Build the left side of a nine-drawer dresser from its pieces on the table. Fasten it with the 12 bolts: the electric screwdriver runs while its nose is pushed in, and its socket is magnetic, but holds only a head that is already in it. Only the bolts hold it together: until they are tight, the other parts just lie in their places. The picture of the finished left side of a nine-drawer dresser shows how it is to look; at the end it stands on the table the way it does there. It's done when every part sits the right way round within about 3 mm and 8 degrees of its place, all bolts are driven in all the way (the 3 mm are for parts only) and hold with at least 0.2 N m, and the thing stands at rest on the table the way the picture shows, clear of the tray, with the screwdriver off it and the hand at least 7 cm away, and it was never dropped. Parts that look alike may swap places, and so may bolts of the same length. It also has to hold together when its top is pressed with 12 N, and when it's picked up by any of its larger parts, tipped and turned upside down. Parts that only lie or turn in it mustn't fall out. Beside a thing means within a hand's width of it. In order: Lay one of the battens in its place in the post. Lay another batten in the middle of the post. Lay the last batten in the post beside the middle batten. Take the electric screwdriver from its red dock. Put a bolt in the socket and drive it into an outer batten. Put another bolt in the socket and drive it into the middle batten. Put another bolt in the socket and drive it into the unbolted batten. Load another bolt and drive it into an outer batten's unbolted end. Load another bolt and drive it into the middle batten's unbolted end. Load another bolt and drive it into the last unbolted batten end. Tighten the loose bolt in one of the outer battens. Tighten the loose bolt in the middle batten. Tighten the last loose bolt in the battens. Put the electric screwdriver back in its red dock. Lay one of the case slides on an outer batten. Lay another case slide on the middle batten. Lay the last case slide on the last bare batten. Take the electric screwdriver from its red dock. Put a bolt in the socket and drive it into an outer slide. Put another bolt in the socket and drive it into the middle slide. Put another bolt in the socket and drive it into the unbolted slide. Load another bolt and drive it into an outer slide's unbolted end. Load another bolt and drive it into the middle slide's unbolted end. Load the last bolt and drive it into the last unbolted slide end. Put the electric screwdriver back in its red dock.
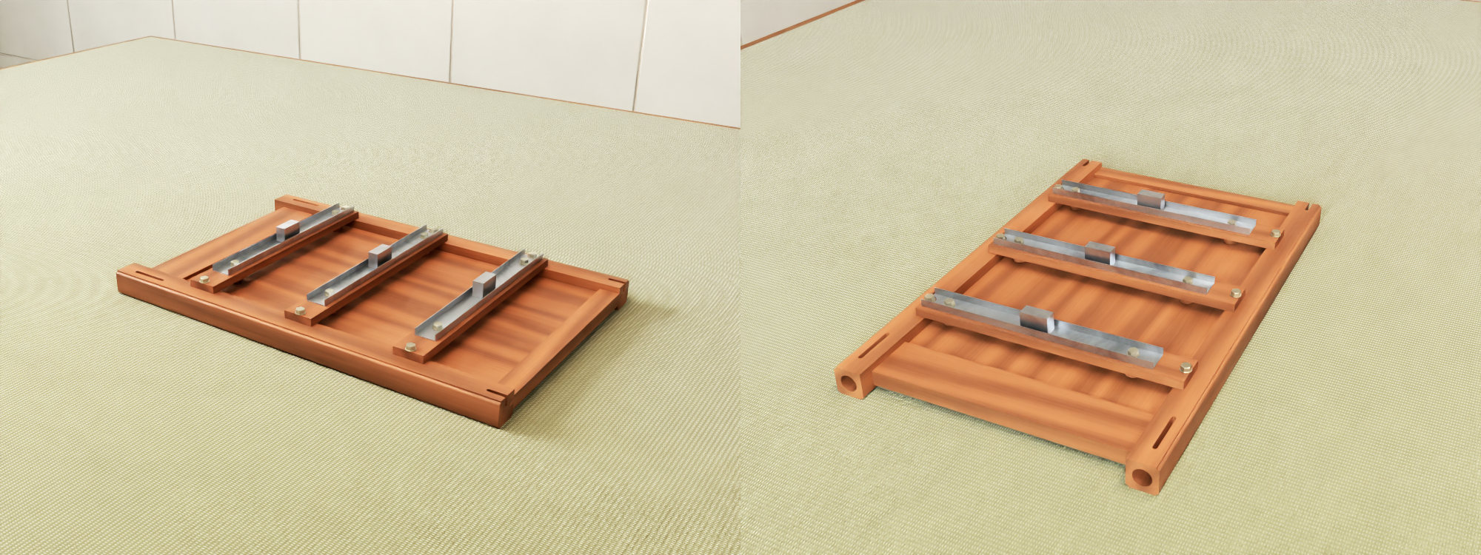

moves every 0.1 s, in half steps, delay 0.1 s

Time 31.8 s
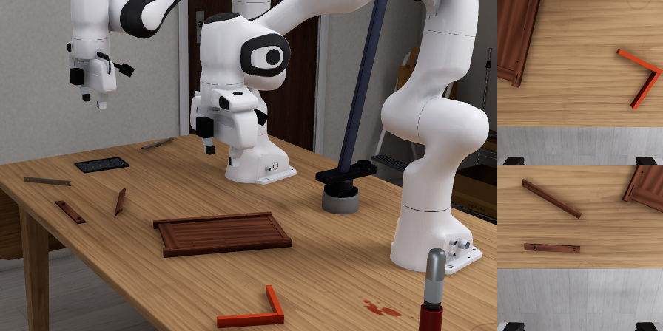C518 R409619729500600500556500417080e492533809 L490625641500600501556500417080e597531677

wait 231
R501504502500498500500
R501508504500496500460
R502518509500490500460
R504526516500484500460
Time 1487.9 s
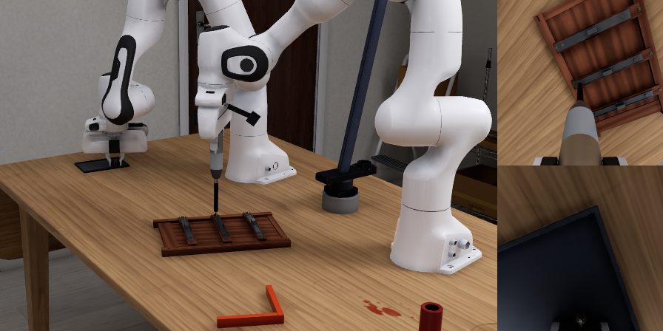C518 R402695841500600500599500513002e455548823 L485643721501600500480500402032e586536694

hold
hold
hold
hold
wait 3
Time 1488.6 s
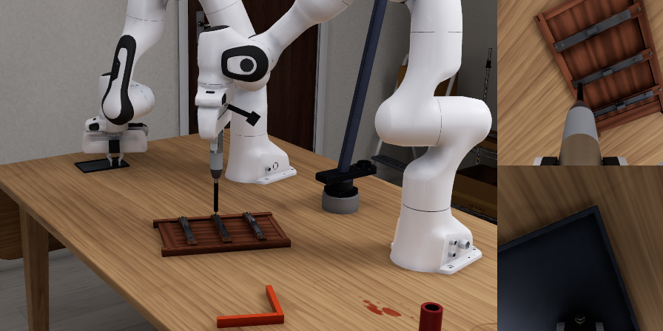C518 R402695841500600500599500513002e455548823 L485643721501600500480500402032e586536694

hold
hold
hold
hold
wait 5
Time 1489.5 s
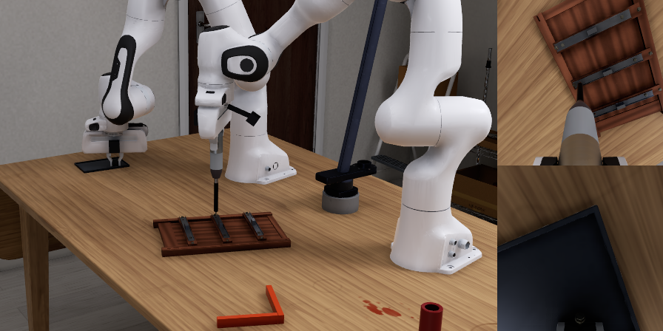C518 R402695841500600500599500513002e455548823 L485643721501600500480500402032e586536694

hold
hold
hold
hold
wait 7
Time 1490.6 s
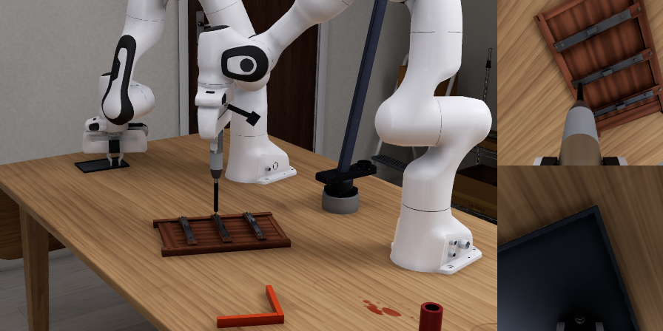C518 R402695841500600500599500513002e455548823 L485643721501600500480500402032e586536694

hold
hold
hold
hold
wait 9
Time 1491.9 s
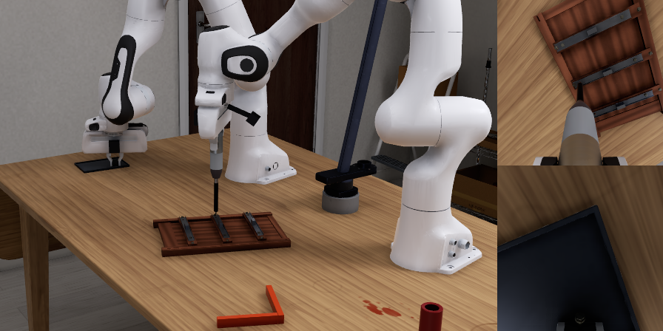C518 R402695841500600500599500513002e455548823 L485643721501600500480500402032e586536694

hold
hold
hold
hold
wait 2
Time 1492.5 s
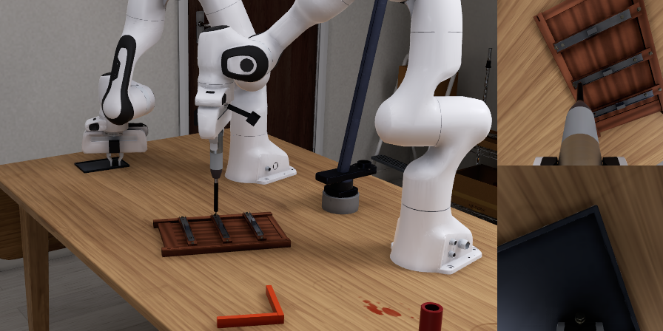C518 R402695841500600500599500513002e455548823 L485643721501600500480500402032e586536694

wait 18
L500500500
L500502500
L500502500
L500502500
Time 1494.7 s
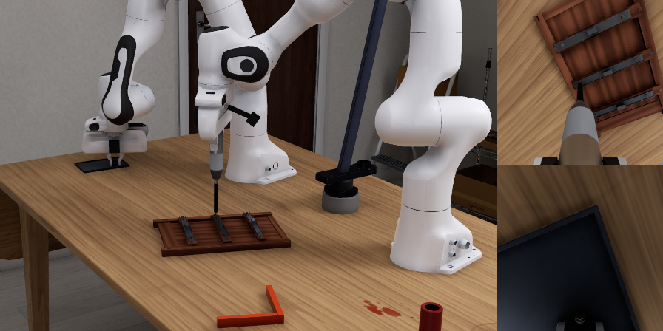C518 R402695841500600500599500513002e455548823 L485643721501600500480500402032e586536695

hold
L500502500
hold
hold
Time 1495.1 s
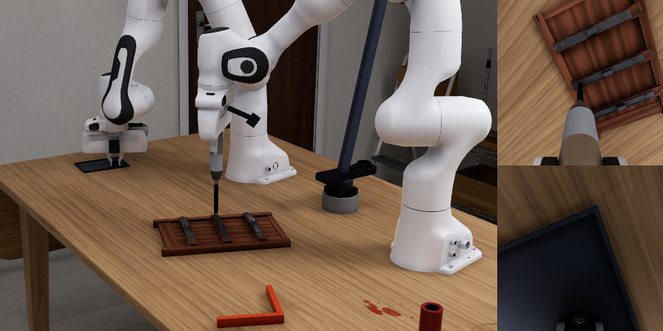C518 R402695841500600500599500513002e455548823 L485644721501600500480500402032e586536695

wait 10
L500500500
L500502500
L500502500
L500502500
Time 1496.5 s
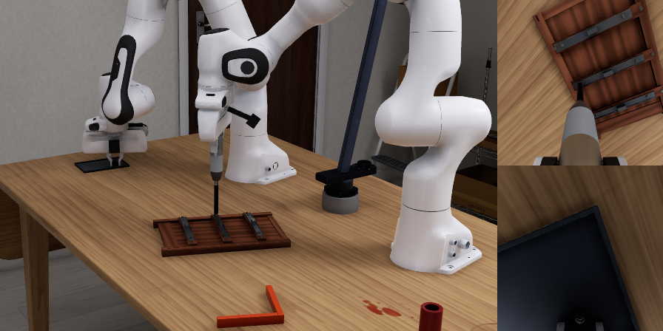C518 R402695841500600500599500513002e455548823 L485644721501600500480500402032e586536696

L500502500
L500504500
L498502499
hold
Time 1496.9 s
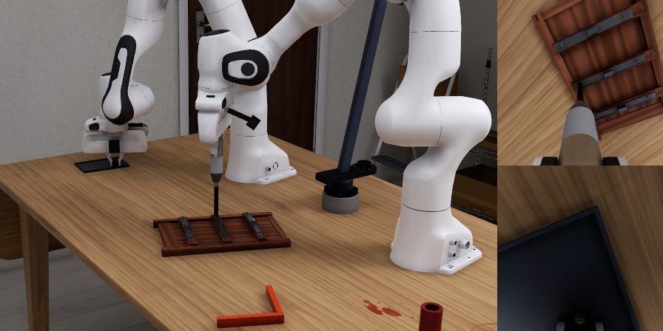C518 R402695841500600500599500513002e455548823 L485645721501600500480500402032e586537697

hold
hold
hold
hold
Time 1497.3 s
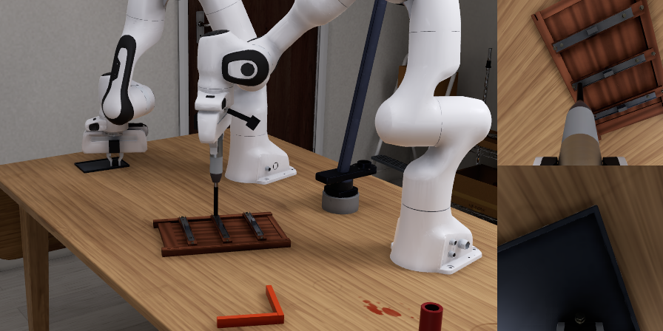C518 R402695841500600500599500513002e455548823 L485645721501600500480500402032e585537697

hold
hold
hold
hold
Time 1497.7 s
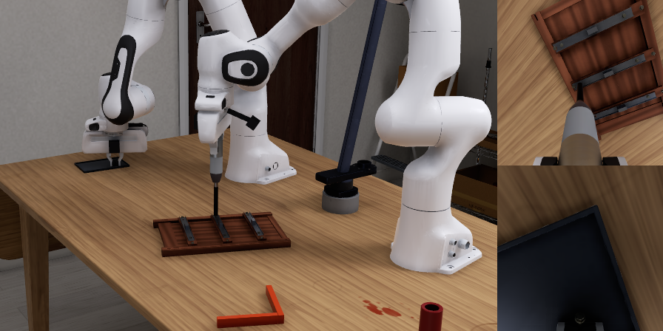C518 R402695841500600500599500513002e455548823 L485645721501600500480500402032e585537697

hold
L500500500
hold
hold
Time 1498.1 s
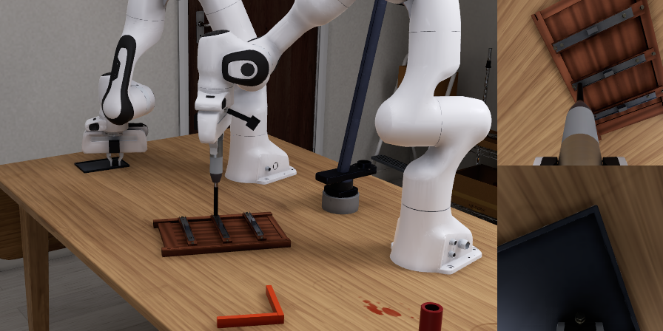C518 R402695841500600500599500513002e455548823 L485645721501600500480500402032e585537697

hold
hold
hold
hold
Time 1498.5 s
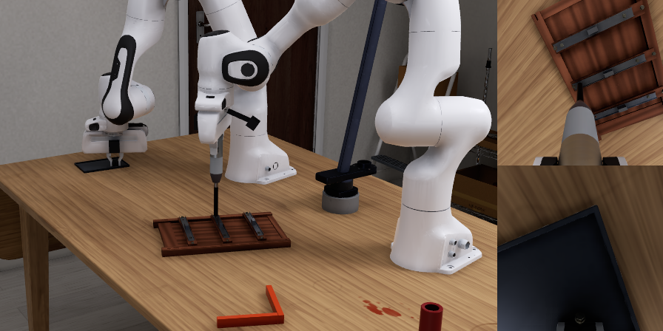C518 R402695841500600500599500513002e455548823 L485645721501600500480500402032e585537697

hold
hold
hold
hold
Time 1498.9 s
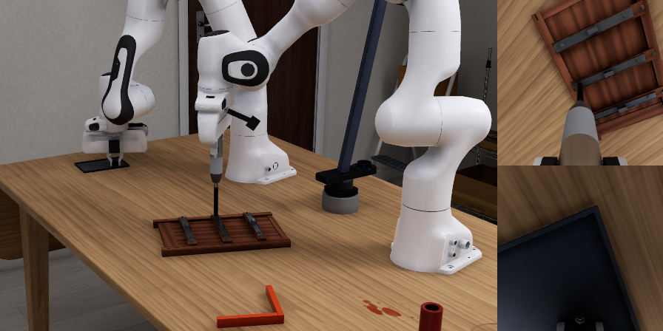C518 R402695841500600500599500513002e455548823 L485645721501600500480500402032e585537697

hold
hold
L500500500
hold
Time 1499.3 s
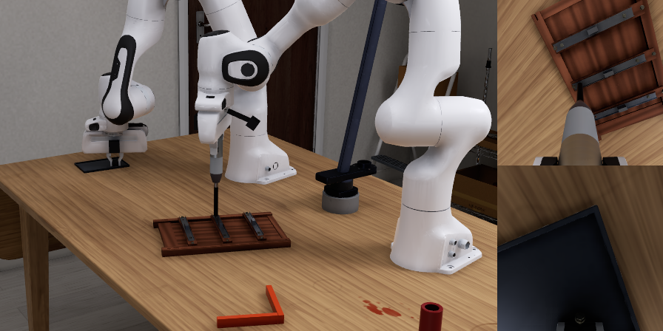C518 R402695841500600500599500513002e455548823 L485645721501600500480500402032e585537697

L502502499
L503506497
L503508497
L502508499
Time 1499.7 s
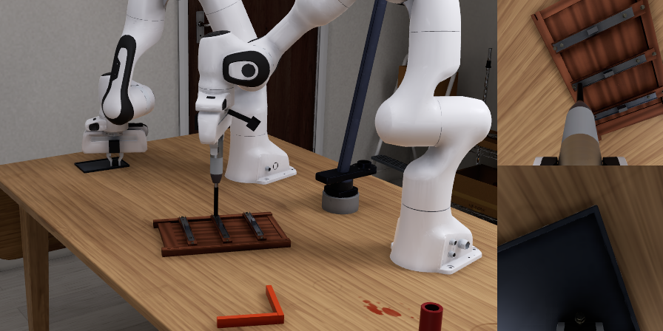C518 R402695841500600500599500513002e455548823 L485646721501600501481501402032e585537697

L502508499
hold
L502508499
hold
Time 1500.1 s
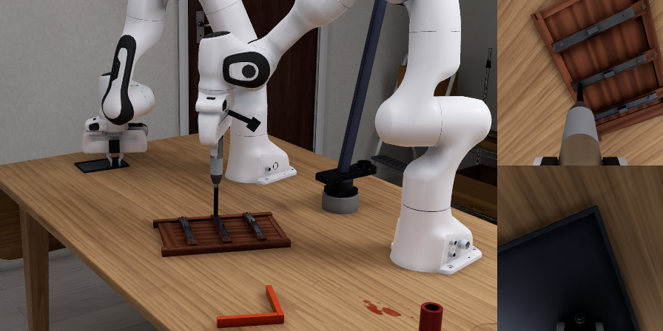C518 R402695841500600500599500513002e455548823 L485646721501600501481501402032e585537697

hold
hold
hold
hold
